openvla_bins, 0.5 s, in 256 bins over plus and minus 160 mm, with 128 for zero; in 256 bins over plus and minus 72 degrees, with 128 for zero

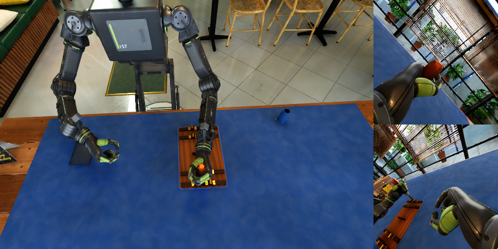R -271 112 762, 91 12 40, 12 84 -53, 2, tips 18 34 106, 18 59 108, 6 44 74, -10 40 66, -21 39 60. L 3 201 640, -75 56 -37, -66 -55 51, 0, tips 35 -64 102, 20 -38 68, 6 -36 68, -9 -32 64, -22 -30 62. Base. Camera 824, -2 -53 -85

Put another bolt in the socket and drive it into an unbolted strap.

128 128 128 128 128 128 5 128 128 128 128 128 128 128 128 128 128 128 128 128 128 128 128 126 127 128 128 128 0 128 128 128 128 128 128 128 128 128 128 128 128 128 128 128 128 128 128
